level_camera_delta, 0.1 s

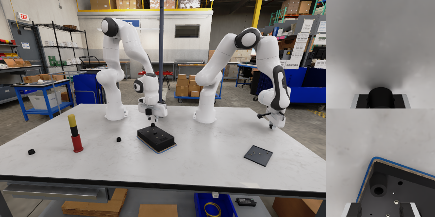R -64 391 885, 3 100 -1, 86 -3 -51, 42. L 760 465 936, 0 100 0, 24 0 97, 26. Camera 487, 0 34 94, 100 -1 0

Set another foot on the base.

R499489492501522492500 L496479488497502500475
